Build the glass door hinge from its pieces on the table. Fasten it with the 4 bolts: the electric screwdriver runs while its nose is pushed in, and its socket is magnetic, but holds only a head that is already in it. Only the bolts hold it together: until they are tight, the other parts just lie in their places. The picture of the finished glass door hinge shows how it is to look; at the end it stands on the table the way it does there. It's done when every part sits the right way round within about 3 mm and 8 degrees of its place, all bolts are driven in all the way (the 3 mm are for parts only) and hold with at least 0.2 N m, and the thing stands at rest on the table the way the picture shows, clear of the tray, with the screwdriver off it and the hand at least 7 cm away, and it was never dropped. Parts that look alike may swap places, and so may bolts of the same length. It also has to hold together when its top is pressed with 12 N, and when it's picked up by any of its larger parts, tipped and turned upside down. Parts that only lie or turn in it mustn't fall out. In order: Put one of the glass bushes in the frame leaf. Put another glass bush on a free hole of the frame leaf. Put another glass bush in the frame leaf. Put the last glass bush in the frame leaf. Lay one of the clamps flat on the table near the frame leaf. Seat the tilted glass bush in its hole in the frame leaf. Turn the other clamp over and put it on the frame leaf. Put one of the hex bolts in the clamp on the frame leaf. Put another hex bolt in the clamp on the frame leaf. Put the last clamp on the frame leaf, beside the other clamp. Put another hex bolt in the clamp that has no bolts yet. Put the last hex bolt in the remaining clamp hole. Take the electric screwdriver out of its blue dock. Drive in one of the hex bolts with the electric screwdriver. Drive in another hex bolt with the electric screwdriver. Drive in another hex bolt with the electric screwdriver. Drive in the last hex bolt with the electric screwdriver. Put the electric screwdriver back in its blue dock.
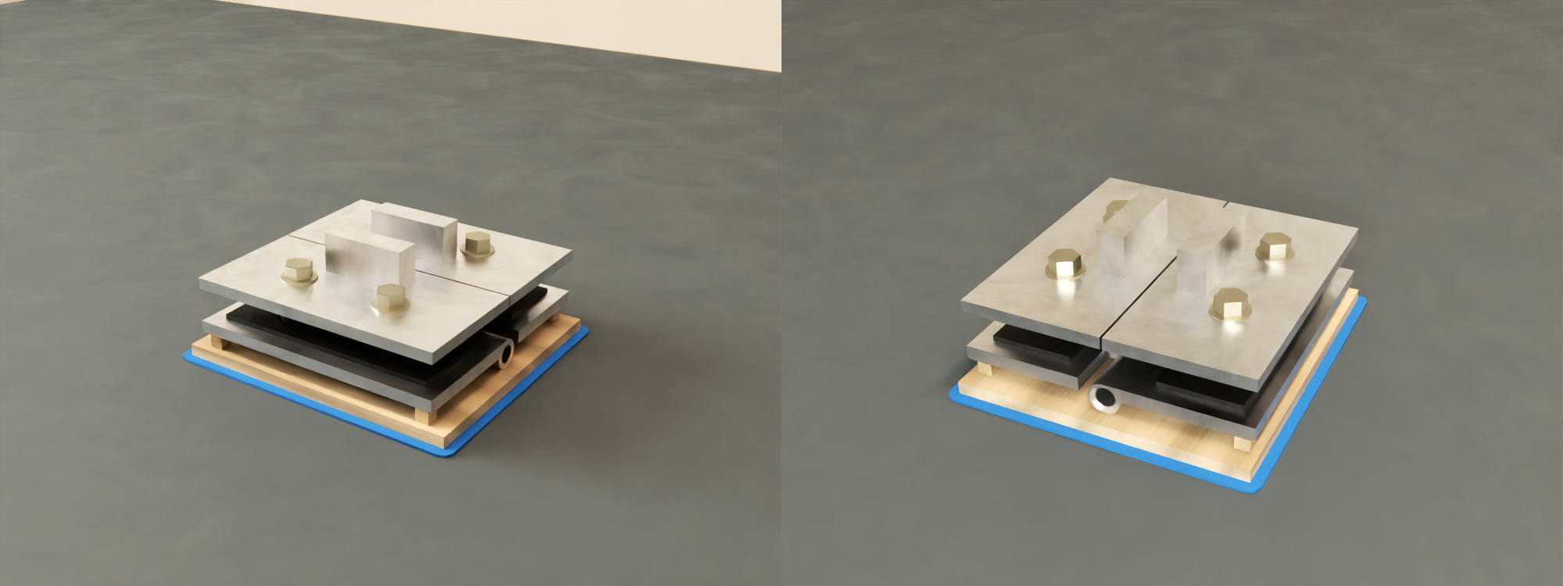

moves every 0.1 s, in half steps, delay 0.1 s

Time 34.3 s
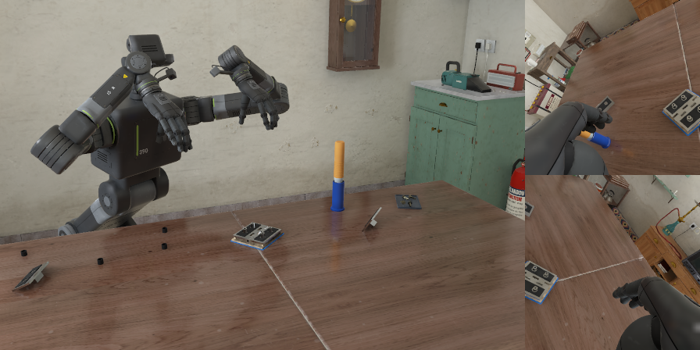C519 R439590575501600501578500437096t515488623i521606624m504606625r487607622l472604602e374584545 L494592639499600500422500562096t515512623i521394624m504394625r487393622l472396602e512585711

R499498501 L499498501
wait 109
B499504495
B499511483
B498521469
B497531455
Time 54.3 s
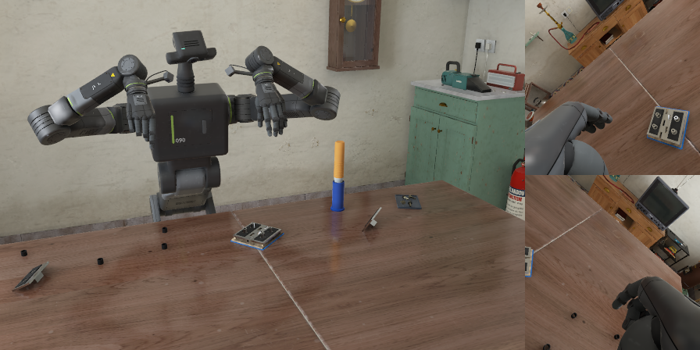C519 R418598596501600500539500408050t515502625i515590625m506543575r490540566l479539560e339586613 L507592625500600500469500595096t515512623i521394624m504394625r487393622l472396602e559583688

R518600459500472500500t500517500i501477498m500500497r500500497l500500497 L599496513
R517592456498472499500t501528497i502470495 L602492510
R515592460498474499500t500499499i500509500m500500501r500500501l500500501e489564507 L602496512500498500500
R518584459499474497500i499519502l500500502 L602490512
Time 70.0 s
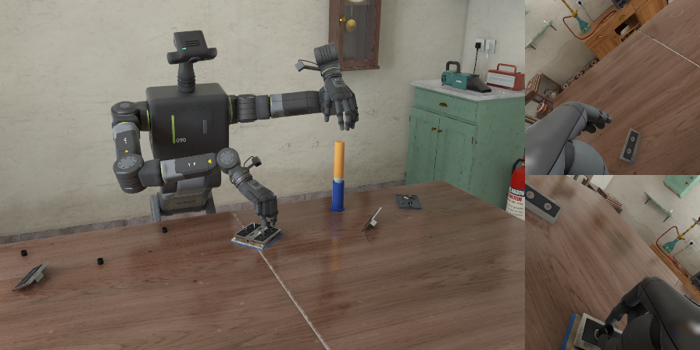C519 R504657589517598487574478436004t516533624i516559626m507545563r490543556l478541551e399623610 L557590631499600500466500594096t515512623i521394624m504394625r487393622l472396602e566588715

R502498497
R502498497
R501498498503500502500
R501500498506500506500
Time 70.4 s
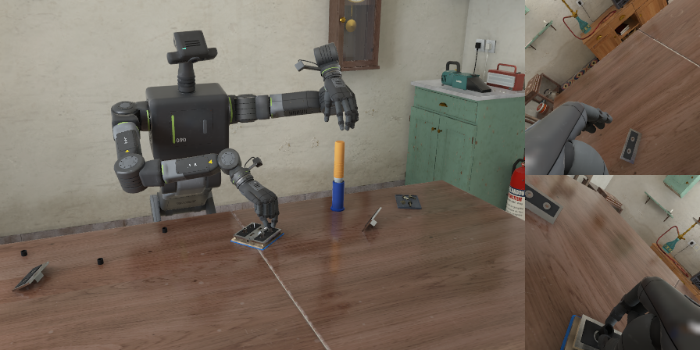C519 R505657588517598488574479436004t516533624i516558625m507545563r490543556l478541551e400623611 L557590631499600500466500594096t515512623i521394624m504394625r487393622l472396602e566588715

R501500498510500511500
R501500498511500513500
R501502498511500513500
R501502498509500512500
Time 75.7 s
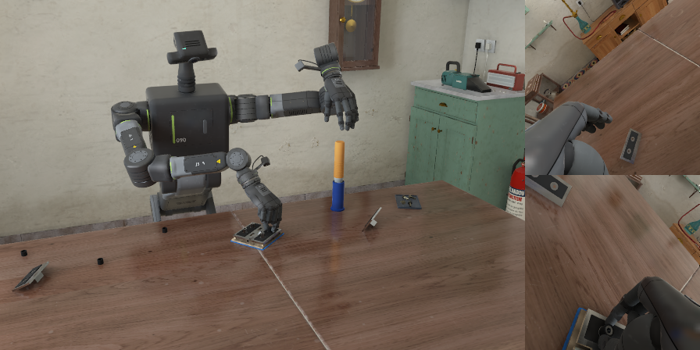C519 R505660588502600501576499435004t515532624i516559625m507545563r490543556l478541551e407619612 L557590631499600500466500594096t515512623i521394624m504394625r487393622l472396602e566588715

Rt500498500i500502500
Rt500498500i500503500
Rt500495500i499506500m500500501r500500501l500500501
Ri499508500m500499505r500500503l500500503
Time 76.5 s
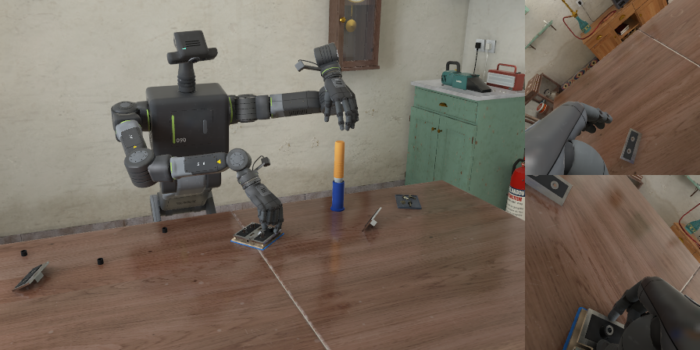C519 R505661588502600501576499435014t515527624i515569625m507543569r490541561l478540556e407619612 L557590631499600500466500594096t515512623i521394624m504394625r487393622l472396602e566588715

R497484501m499500502r500500502l500500502
R494472499m500500502r500500502e499480495
R487462499t500497500i500502500m500500502r500499502l501499502
R468450495m500500502
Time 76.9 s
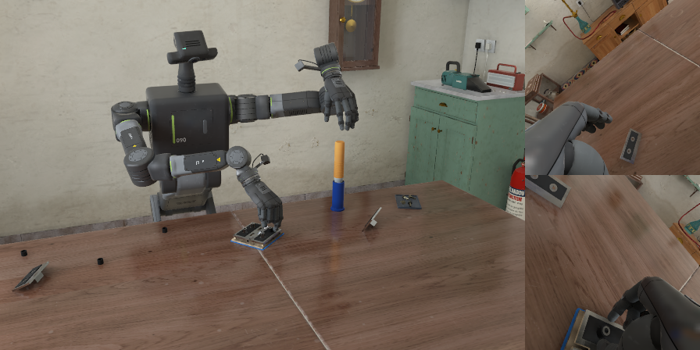C519 R504658588502600501576499435013t515527624i515567625m506544572r490541564l478540558e407617611 L557590631499600500466500594096t515512623i521394624m504394625r487393622l472396602e566588715

R450444491m500500502
R430448481
R418456474
R406468467
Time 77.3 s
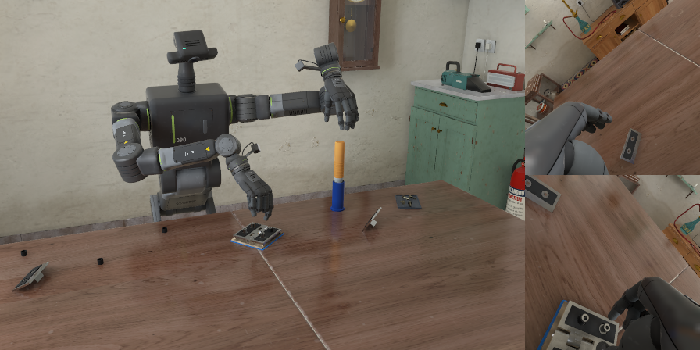C519 R493647585502600500576499435017t515524624i515569625m506544574r490540566l479539559e395613606 L557590631499600500466500594096t515512623i521394624m504394625r487393622l472396602e566588715

R401478464e413492485
R394486467
R392490470
R392496470
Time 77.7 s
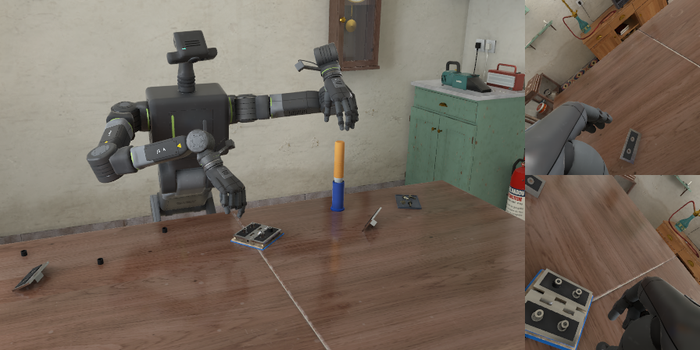C519 R473643577502600500576499435017t515524624i515569625m506544574r490540566l479539559e375612605 L557590631499600500466500594096t515512623i521394624m504394625r487393622l472396602e566588715

R396498468
R395498469
R392496470e411492519
R394496471
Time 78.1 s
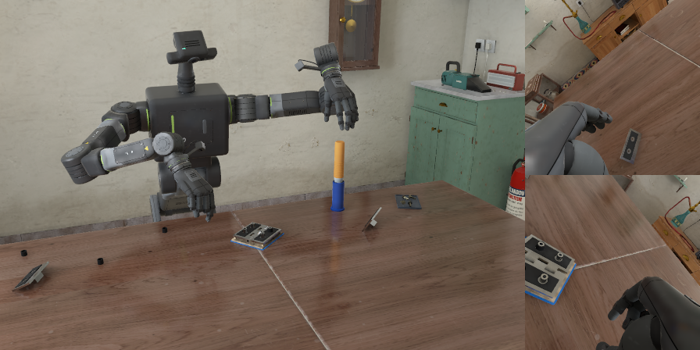C519 R451643571502600500576499435017t515524624i515569625m506544574r490540566l479539559e356613608 L557590631499600500466500594096t515512623i521394624m504394625r487393622l472396602e566588715

R395498469
R396500468
R397498469
R395496469
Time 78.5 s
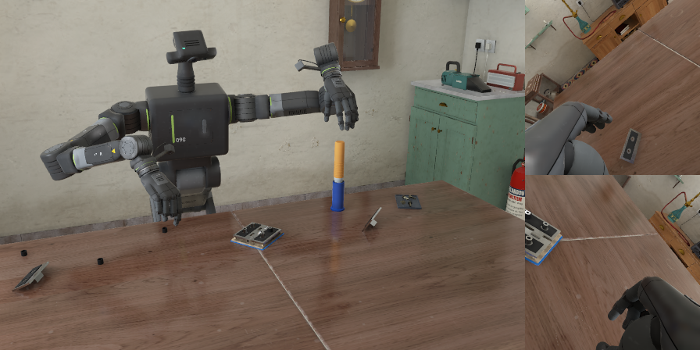C519 R430643564502600500576499435017t515524624i515569625m506544574r490540566l479539559e341612614 L557590631499600500466500594096t515512623i521394624m504394625r487393622l472396602e566588715

R395500472
R398506471
R402512469e453490532
R408518470
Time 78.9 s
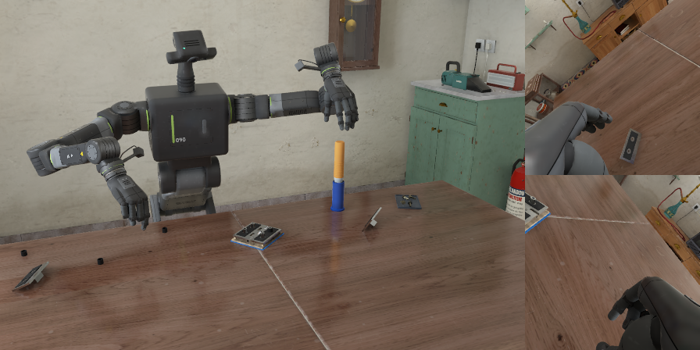C519 R409644558502600500576499435017t515524624i515569625m506544574r490540566l479539559e329611621 L557590631499600500466500594096t515512623i521394624m504394625r487393622l472396602e566588715

R413522473
R425526481
R439520484
R458514489
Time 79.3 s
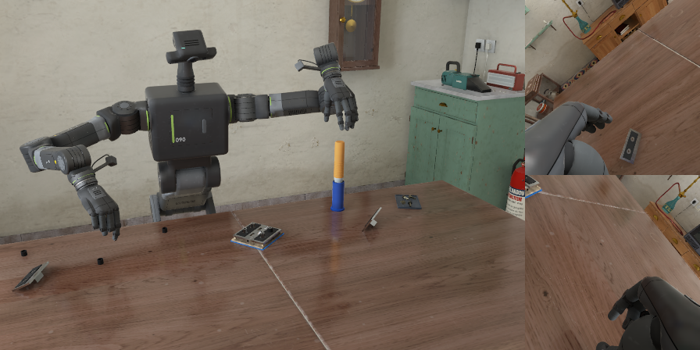C519 R392649553502600500576499435017t515524624i515569625m506544574r490540566l479539559e323610626 L557590631499600500466500594096t515512623i521394624m504394625r487393622l472396602e566588715

R473508491
R487504494
hold
R499498502
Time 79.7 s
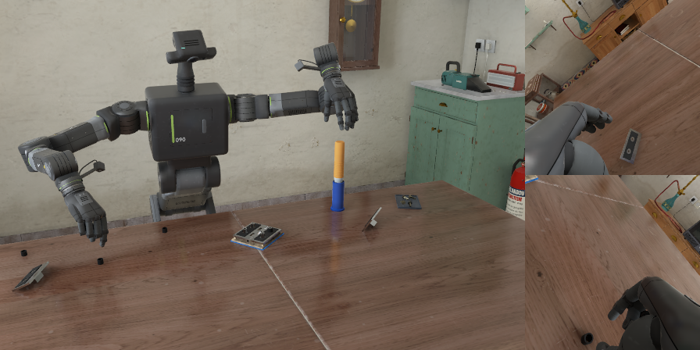C519 R387651551502600501576499435017t515524624i515569625m506544574r490540566l479539559e322611627 L557590631499600500466500594096t515512623i521394624m504394625r487393622l472396602e565588715

hold
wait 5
R501502503
R501508503
R501518503
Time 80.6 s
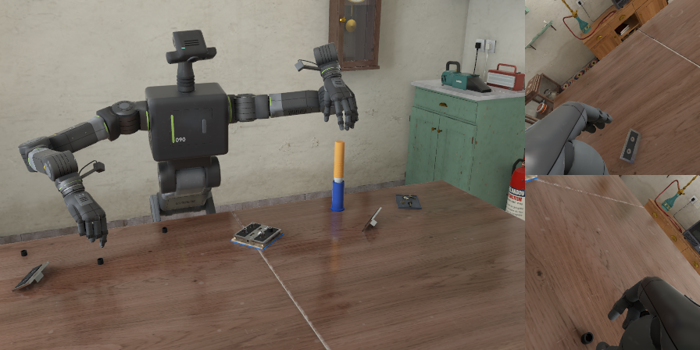C519 R387651551502600500576499435017t515524624i515569625m506544574r490540566l479539559e322611627 L557590631499600500466500594096t515512623i521394624m504394625r487393622l472396602e565587715

R499526502
R498532503
R500534504
R500532504
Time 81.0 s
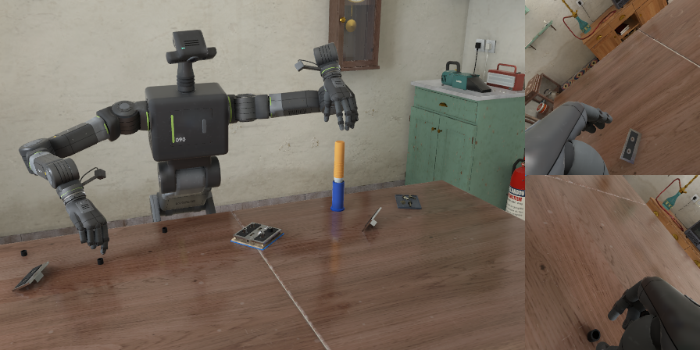C519 R387658551502600501576499435017t515524624i515569625m506544574r490540566l479539559e322613628 L557590631499600500466500594096t515512623i521394624m504394625r487393622l472396602e565588715

R499526502
R499522502
R499518502
R499514502
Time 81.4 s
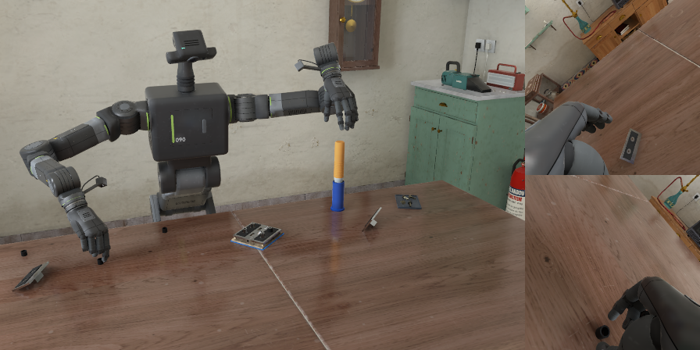C519 R387663551502600501576499435017t515524624i515569625m506544574r490540566l479539559e322615628 L557590631499600500466500594096t515512623i521394624m504394625r487393622l472396602e565588715

R499508502
R499504502
hold
hold
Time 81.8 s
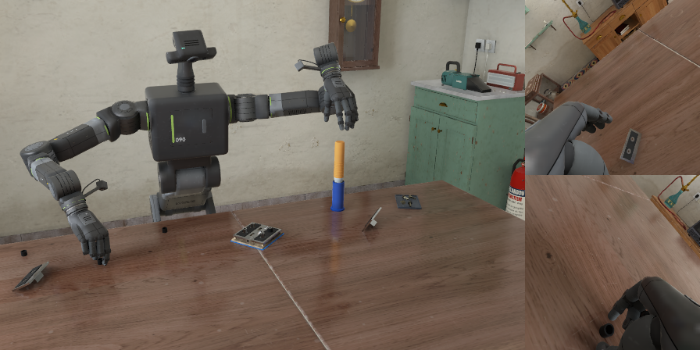C519 R387665551502600500576499435017t515524624i515569625m506544574r490540566l479539559e322615628 L557590631499600500466500594096t515512623i521394624m504394625r487393622l472396602e565588715

Rt500503500i499498500
Rt501506500i500495500
Rt500505500
Rt500505500i500495500
Rt500504500i500495500
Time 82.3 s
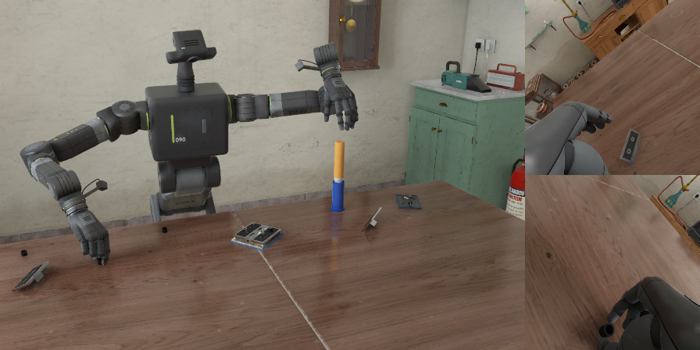C519 R387665551502600500576499435009t515530624i515565625m506544574r490540566l479539559e322615628 L557590631499600500466500594096t515512623i521394624m504394625r487393622l472396602e565588715

Rt500504500i500495500
Rt500504500i501495500
Rt500504500
Rt500503499i501496499
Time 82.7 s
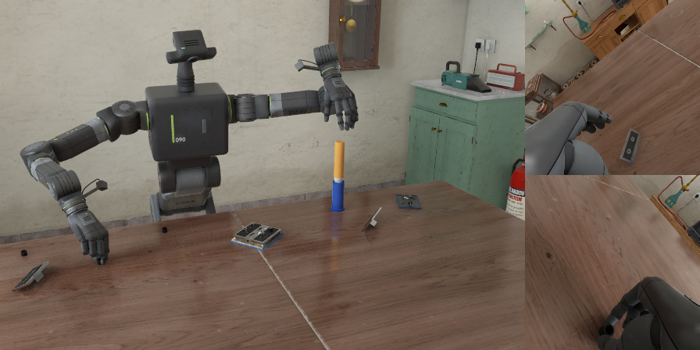C519 R387665551502600500576499435004t515533625i516561626m506544574r490540566l479539559e322615628 L557590631499600500466500594096t515512623i521394624m504394625r487393622l472396602e565587715

Rt501507497i501492497m500500498r500500498l500500498
Rt501511496i502488496m500500497r500500497
Rm500500497l501500497
Rt501511497m500500497r500500497
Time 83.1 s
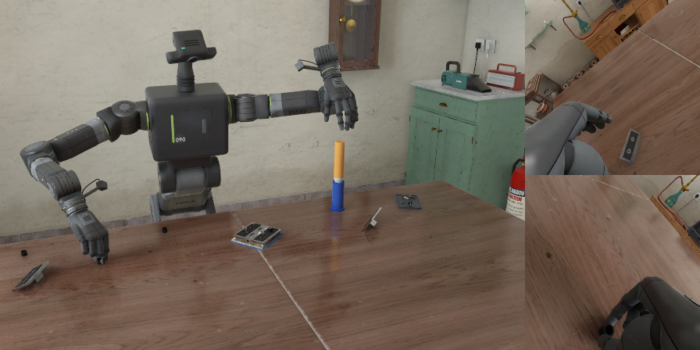C519 R387665551502600500576499435003t515533624i516559625m506544572r490540563l479539558e322615628 L557590631499600500466500594096t515512623i521394624m504394625r487393622l472396602e565588715

Rm500500497r500500497l501501497
Rm500500497
Rm500500497r500500497l500500498
Rm500500497l500500498
Rm500500497r500501497l500500498
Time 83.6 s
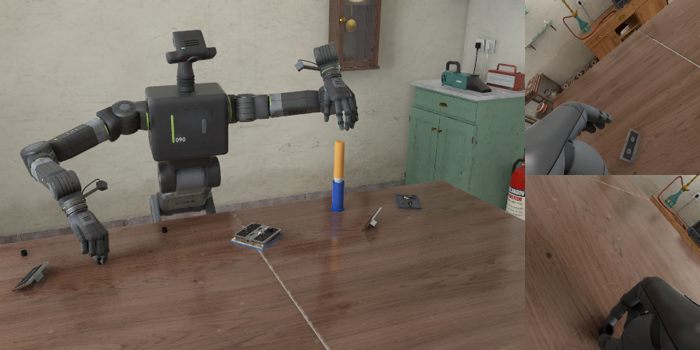C519 R387665551502600500576499435003t515533624i516559625m507544568r490540559l479540554e322615628 L557590631499600500466500594096t515512623i521394624m504394625r487393622l472396602e565588715

Rm500500497
Rm500500497l500501499
Rt502511497m500501498r499501499l500501499
Rm500501498
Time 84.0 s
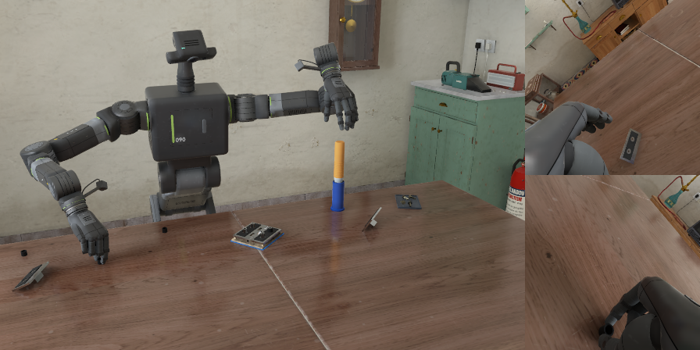C519 R387665551502600500576499435003t515533624i516559625m507544564r490541557l479540552e322615628 L557590631499600500466500594096t515512623i521394624m504394625r487393622l472396602e565588715

R500494500r499501499l500501499
R500488500r500501499
R503478502
R511466504
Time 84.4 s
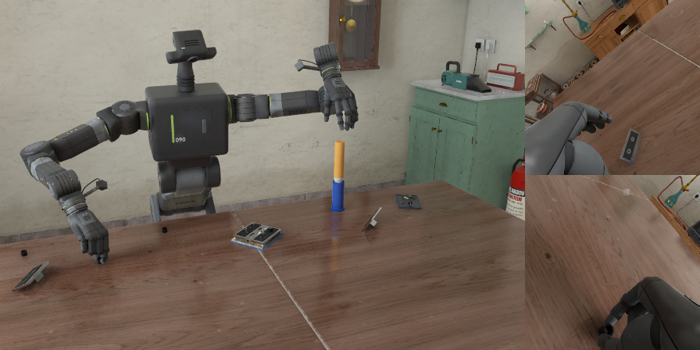C519 R387664551502600500576499435004t516534624i516559625m507545562r490542556l478541551e322615628 L557590631499600500466500594096t515512623i521394624m504394625r487393622l472396602e565588715

R522454506e503484490
R538442511498498499500
R552436515
R567438517498500496500
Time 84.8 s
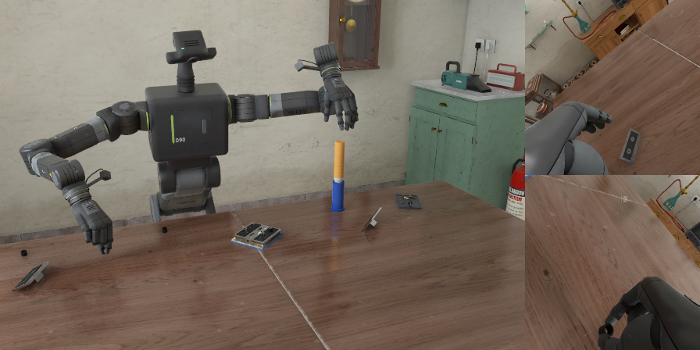C519 R393654552502600500576498435004t516534624i516559625m507545562r490542556l478542551e324612625 L557590631499600500466500594096t515512623i521394624m504394625r487393622l472396602e566588715

R579446520498500496500
R589460523498500496500
R595472524496500495500
R598486524496500495500e547504468
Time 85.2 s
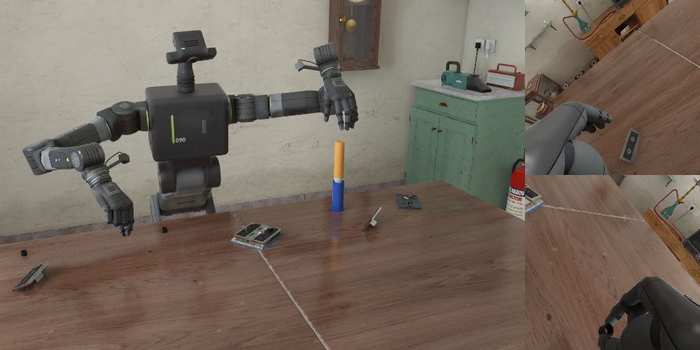C519 R410644556505600498576495435004t516534624i516559625m507545562r490542556l478542551e331612619 L557590631499600500466500594096t515512623i521394624m504394625r487393622l472396602e566588715

R601494526496500495500
R603496527496500495500
R600498528496500495500
R597498528496500495500
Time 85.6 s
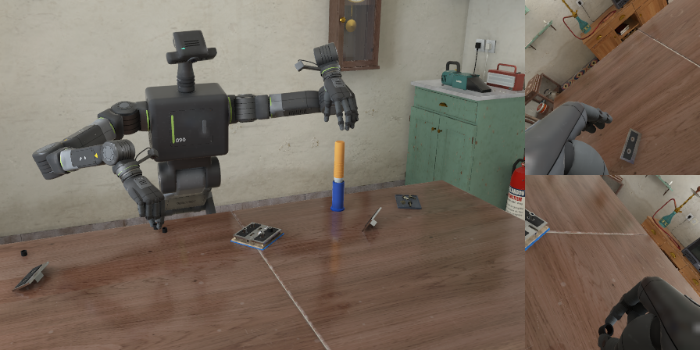C519 R429643561507600496576492435004t516534624i516559625m507545562r490542556l478542551e340613614 L557590631499600500466500594096t515512623i521394624m504394625r487393622l472396602e566588715

R597496528496500495500
R596492530496500495500e570504477
R596492530496500495500
R594496531496500495500
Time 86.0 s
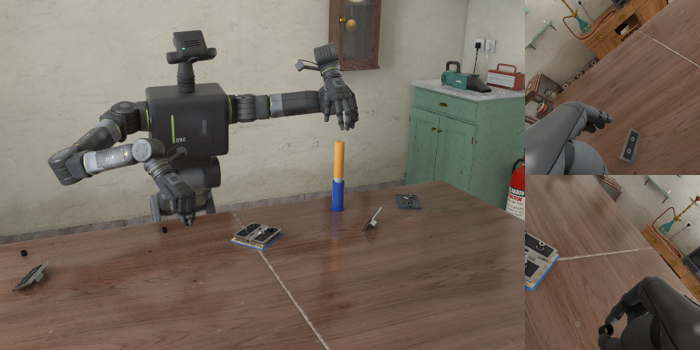C519 R452643567511599493575487436004t516534624i516559625m507545562r490542556l478542551e357615608 L557590631499600500466500594096t515512623i521394624m504394625r487393622l472396602e565588715

R595504532496500495500
R596506527496500495500
R594510526496500495500e579508494
R585516525496500495500
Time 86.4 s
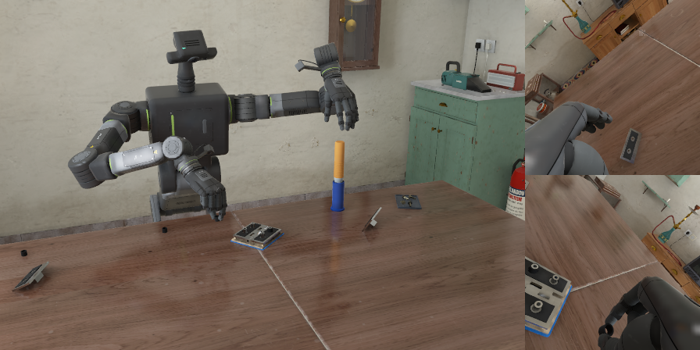C519 R472644572513599491575484436004t516534624i516559625m507545562r490542556l478542551e374617606 L557590631499600500466500594096t515512623i521394624m504394625r487393622l472396602e566588715

R578522526496500495500
R572532524
R567536521498500496500t502511497
R557536518498500496500
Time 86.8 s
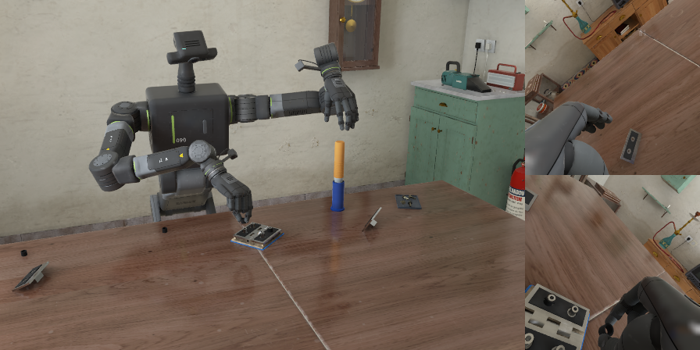C519 R487648577515598489575481436004t516534624i516559625m507545562r490542556l478542551e385620607 L557590631499600500466500594096t515512623i521394624m504394625r487393622l472396602e566588715

R546528513498500496500
R528518508
R516508505
R503502502498500499500
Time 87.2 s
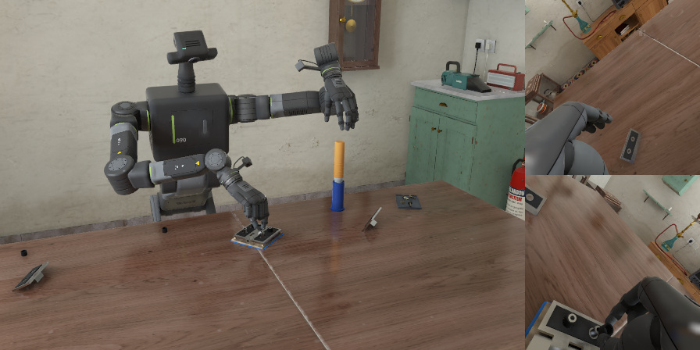C519 R497655579517598488574479436003t517534624i516559625m507545562r490542556l478542551e393624609 L557590631499600500466500594096t515512623i521394624m504394625r487393622l472396602e566588715

hold
R497498501i501489496
hold
hold
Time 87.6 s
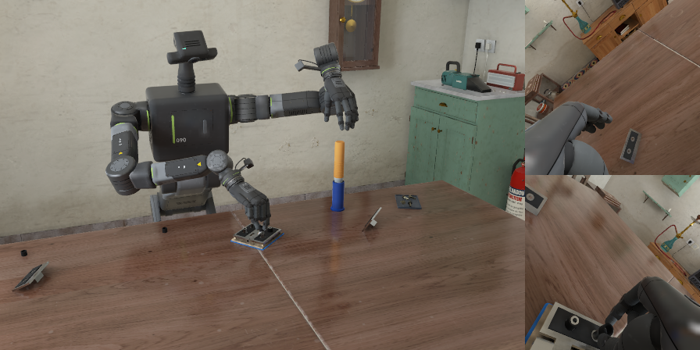C519 R498656579517598487574479437003t517534624i516559625m507545562r490542556l478542551e394624610 L557590631499600500466500594096t515512623i521394624m504394625r487393622l472396602e566588715

hold
Rt500511497
hold
hold
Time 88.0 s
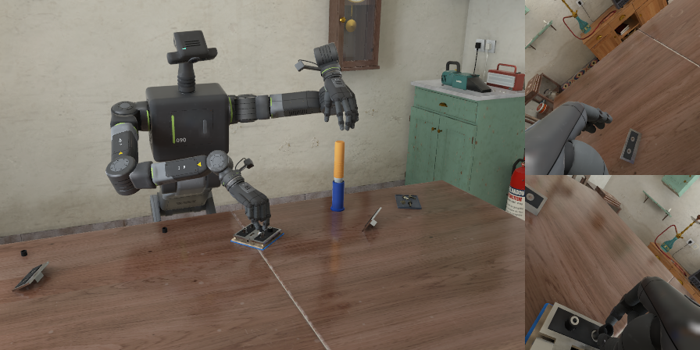C519 R498656579517598488574479437004t517533624i516559625m507545562r490542556l478542551e394624610 L557590631499600500466500594096t515512623i521394624m504394625r487393622l472396602e566588715

R499498502
R499502502
R499504502
R497504501
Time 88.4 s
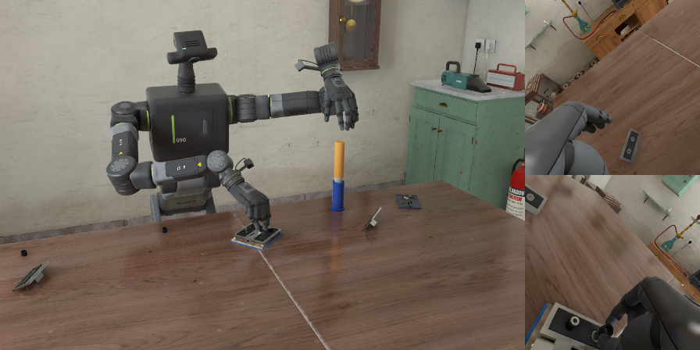C519 R498656580517598488574479437004t516533624i516559625m507545562r490542556l478542551e394624610 L557590631499600500466500594096t515512623i521394624m504394625r487393622l472396602e566588715

hold
R498498499
R501498498e504492498
R501496498i502490497
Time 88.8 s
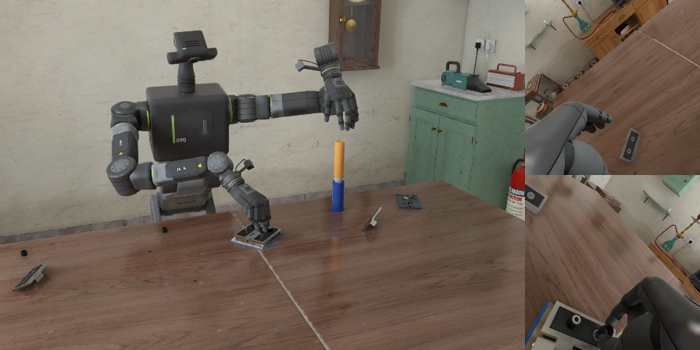C519 R498657579517598488574479437004t516533624i516559625m507545562r490542556l478542551e394625610 L557590631499600500466500594096t515512623i521394624m504394625r487393622l472396602e566588715

R501496498
R501496498502500504500
R501498498507500509500
R501498498510500511500
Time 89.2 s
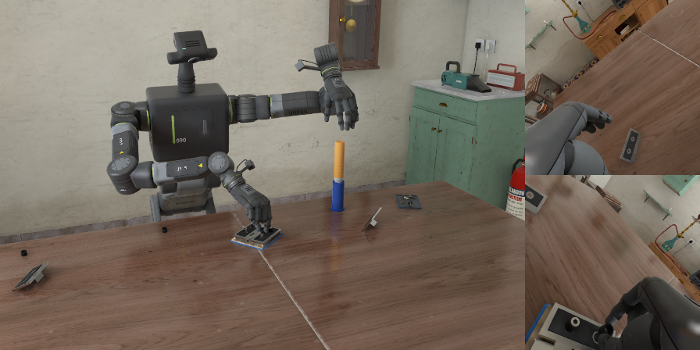C519 R499657579516598489575481436003t516534624i516560625m507545562r490542556l478542551e396622609 L557590631499600500466500594096t515512623i521394624m504394625r487393622l472396602e566588715

R503500499512500512500
R501500498511500513500
R500500500509500512500
hold
